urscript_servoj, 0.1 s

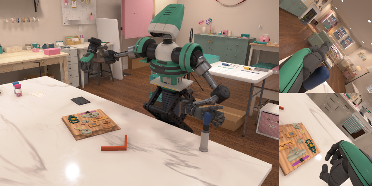R joints 61 60 -30 109 65 -86 22, 541 -286 276, 0 0 -100, 98 19 0, 3, tips 17 34 106, 18 60 108, 6 43 74, -10 40 66, -21 39 60. L joints -2 46 0 109 134 91 -3, 446 581 192, 75 66 0, 66 -75 0, 0, tips 64 -96 80, 23 -81 105, 5 -84 111, -13 -78 105, -32 -68 91. Torso joints 229. Base. Camera 1493 1051 713, -70 -63 -34, -68 74 2
servoj([1.0686, 1.0534, -0.5288, 1.8966, 1.1367, -1.4965, 0.3844]) # right
rq_move(247) # right
set_thumb([0.017, 0.034, 0.106]) # right
set_index([0.018, 0.060, 0.108]) # right
set_middle([0.006, 0.043, 0.074]) # right
set_ring([-0.010, 0.040, 0.066]) # right
set_little([-0.021, 0.039, 0.060]) # right
servoj([-0.0410, 0.7950, 0.0054, 1.9040, 2.3454, 1.5962, -0.0552]) # left
rq_move(255) # left
set_thumb([0.064, -0.096, 0.080]) # left
set_index([0.023, -0.081, 0.105]) # left
set_middle([0.005, -0.084, 0.111]) # left
set_ring([-0.013, -0.078, 0.105]) # left
set_little([-0.032, -0.068, 0.091]) # left
set_torso([0.229])
set_base([0.000, 0.000, 0.0000])

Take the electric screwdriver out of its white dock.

servoj([1.0687, 1.0530, -0.5290, 1.8957, 1.1375, -1.4977, 0.3839]) # right
rq_move(246) # right
set_thumb([0.017, 0.034, 0.107]) # right
set_ring([-0.010, 0.040, 0.065]) # right
servoj([0.0417, 0.7760, -0.0410, 1.8501, 2.3335, 1.5852, -0.0731]) # left
set_little([-0.031, -0.068, 0.091]) # left
